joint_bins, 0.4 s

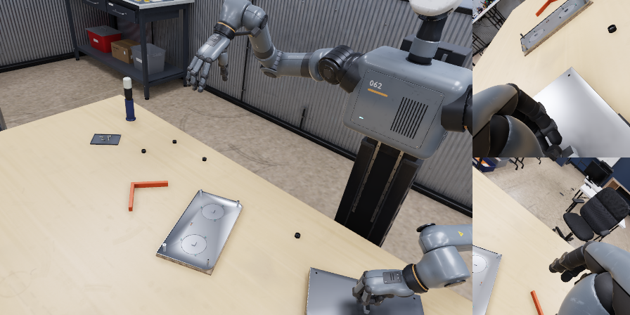R joints -22 66 56 132 82 -94 17, 388 -466 423, 0 0 -100, 100 0 0, 96, tips 17 -13 122, 29 106 123, 6 107 125, -18 107 121. L joints -2 46 -22 120 59 -63 -32, 445 188 65, 0 0 -100, -45 89 0, 0, tips 19 -42 118, 25 -58 121, 6 -59 120, -13 -40 64. Torso joints 698. Base. Camera 1113 218 848, -65 -50 -57, -66 75 9

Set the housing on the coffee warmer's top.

128 128 128 128 128 128 128 255 128 128 128 128 128 128 128 128 128 128 128 128 128 128 128 128 128 128 128 80 126 149 135 129 117 131 128 117 132 128 128 130 128 128 128 128
